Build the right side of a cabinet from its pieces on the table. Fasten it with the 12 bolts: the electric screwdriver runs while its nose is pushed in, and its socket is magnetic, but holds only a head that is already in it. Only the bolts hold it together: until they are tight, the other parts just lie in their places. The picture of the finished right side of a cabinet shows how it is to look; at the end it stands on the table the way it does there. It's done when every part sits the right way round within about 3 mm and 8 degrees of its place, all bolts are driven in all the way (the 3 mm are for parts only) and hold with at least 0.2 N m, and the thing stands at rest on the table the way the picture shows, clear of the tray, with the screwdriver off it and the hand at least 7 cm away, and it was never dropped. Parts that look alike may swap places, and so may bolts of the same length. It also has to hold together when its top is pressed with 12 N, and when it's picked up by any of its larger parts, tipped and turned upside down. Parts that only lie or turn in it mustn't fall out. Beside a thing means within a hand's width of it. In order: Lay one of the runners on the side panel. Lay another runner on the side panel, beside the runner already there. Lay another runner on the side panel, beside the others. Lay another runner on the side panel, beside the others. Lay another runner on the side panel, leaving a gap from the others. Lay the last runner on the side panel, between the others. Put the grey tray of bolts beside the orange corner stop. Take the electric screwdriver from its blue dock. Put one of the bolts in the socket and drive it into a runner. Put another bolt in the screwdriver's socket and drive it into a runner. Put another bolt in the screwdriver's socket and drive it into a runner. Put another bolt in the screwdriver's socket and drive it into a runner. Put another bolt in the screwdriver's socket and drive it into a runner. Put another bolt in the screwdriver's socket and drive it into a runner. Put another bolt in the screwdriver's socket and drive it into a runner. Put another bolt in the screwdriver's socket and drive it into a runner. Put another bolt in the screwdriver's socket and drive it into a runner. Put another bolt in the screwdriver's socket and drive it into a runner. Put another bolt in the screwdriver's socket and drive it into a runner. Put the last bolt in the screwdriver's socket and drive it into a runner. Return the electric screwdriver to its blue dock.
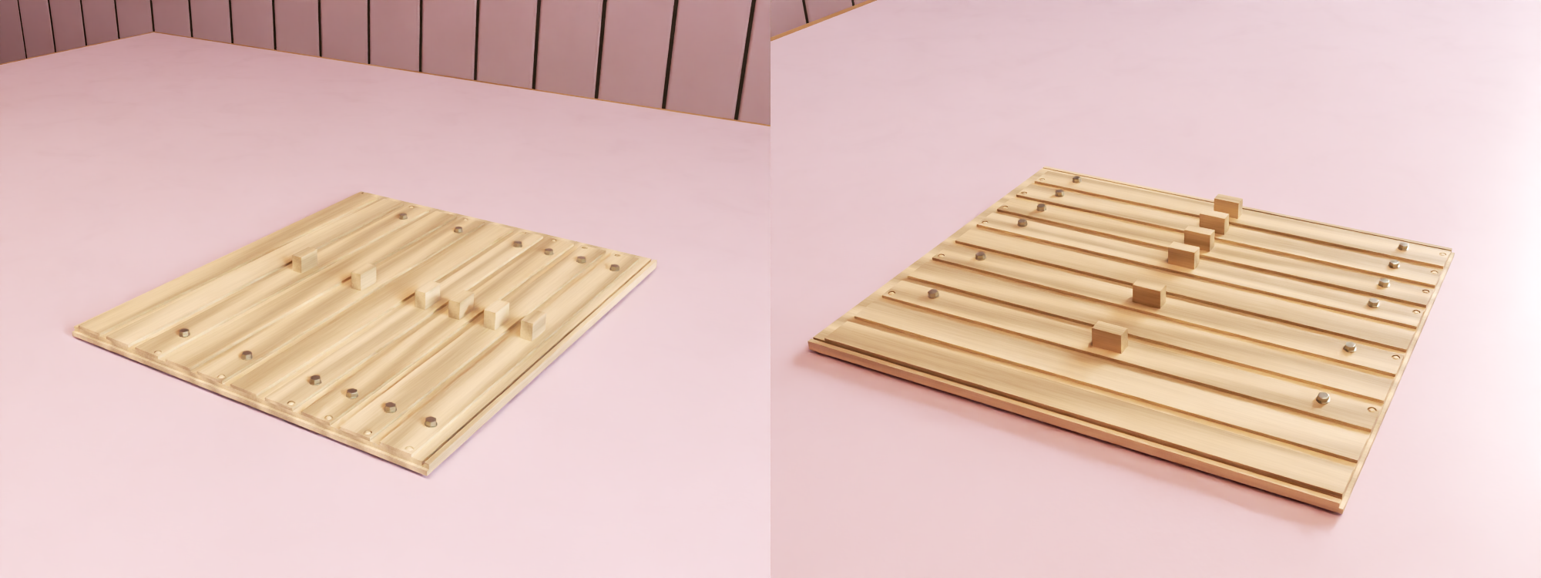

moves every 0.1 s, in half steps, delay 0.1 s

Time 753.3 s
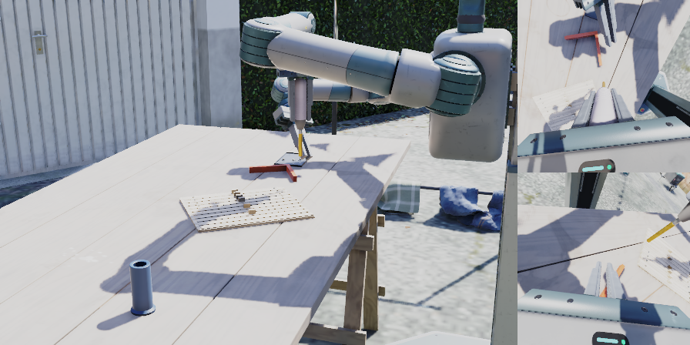C517 R536642750524572434429466438013e605595804 L527604712500600501599499515035e502539631

R464514582529410572500 L404520414499484502500
R463514580530406566500 L405518413499482502500
R460512581533402559500 L404516414499482502500
R461510583537400552500e487474503 L404516414500482500500
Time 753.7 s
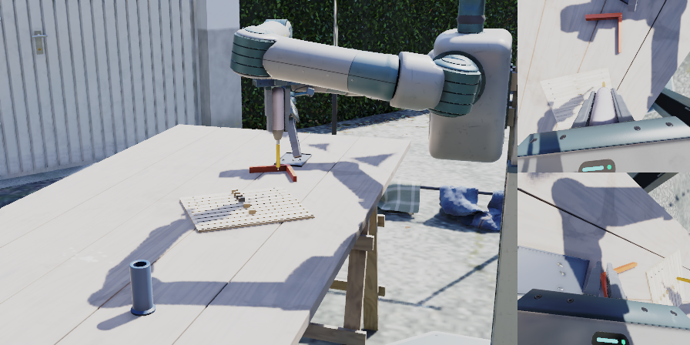C517 R529645765516589457487459410013e603591805 L510607698500600501597500524035e498543614

R463510584539398544500 L404518414500484500500e492516418
R466510581539400537500 L404518414500484500500
R470514570537410529500 L404516414499484502500
R478518554530430520500 L403516416499484502500
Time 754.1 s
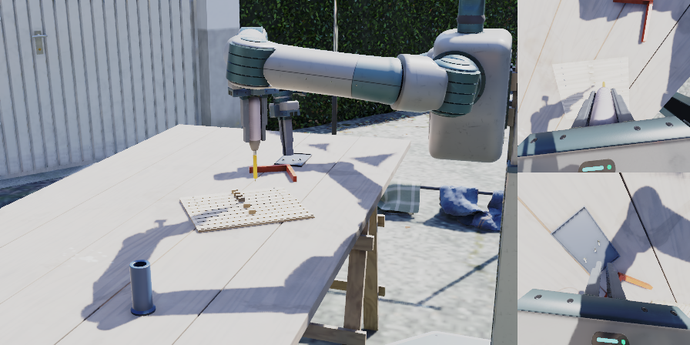C517 R523647779507598483550482415013e602587805 L494611684501600501594499534035e496546598

R485520535521452512500 L400514417500484500500
R492522516 L401514415500484500500
R497520505505490503500 L405514417500484500500
R503514499 L414516422499484502500
